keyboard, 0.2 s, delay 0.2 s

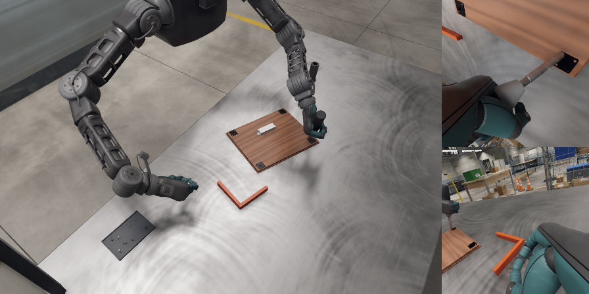R -102 867 580, 38 67 64, 86 0 -51, 0, tips 18 39 106, 20 51 108, 7 45 63, -10 43 56. L 404 849 774, 87 32 -38, 50 -61 62, 0, tips 36 -62 103, 20 -35 73, 6 -34 72, -9 -30 68. Base. Camera 962, 0 76 65, 100 0 0

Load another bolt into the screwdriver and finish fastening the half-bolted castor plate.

R> d37 r11 w24 i6 l4 L> a7 r18 s1
